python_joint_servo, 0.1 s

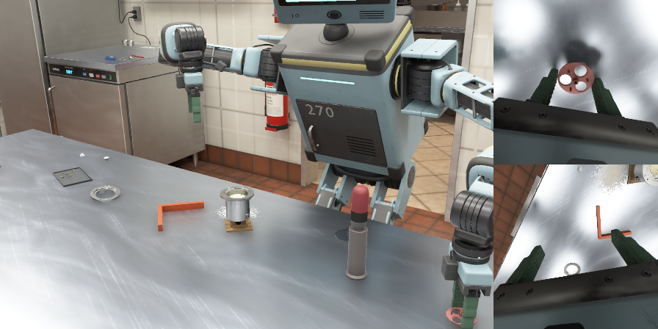R joints 135 66 -86 124 -74 101 -80, 397 -301 263, 0 0 -100, 64 77 0, 108. L joints 108 61 -99 70 92 -71 130, 543 517 12, 1 -1 -100, 85 52 0, 55. Torso joints 384. Base. Camera 1447 718 630, -74 -58 -34, -61 79 -3
right.servo_j([2.358, 1.160, -1.509, 2.171, -1.288, 1.770, -1.399])
right.gripper.move(0.108)
left.servo_j([1.887, 1.072, -1.720, 1.214, 1.605, -1.244, 2.261])
left.gripper.move(0.055)
torso.move(0.384)
base.move(0.000, 0.000, 0.000)

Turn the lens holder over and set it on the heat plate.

right.servo_j([2.354, 1.162, -1.507, 2.174, -1.287, 1.757, -1.389])
left.servo_j([1.891, 1.077, -1.718, 1.223, 1.602, -1.249, 2.266])
left.gripper.move(0.051)
